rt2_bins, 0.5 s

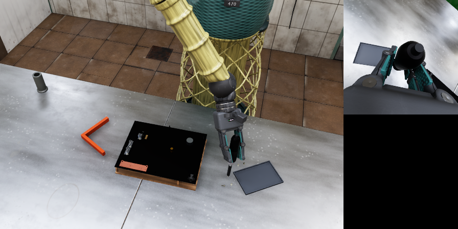R 754 35 899, 60 25 -76, 37 -93 -2, 29. Base. Camera 1410 -82 1762, -68 -9 -73, -13 99 0

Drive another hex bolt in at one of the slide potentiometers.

0 128 128 128 127 128 102 255 128 128 128
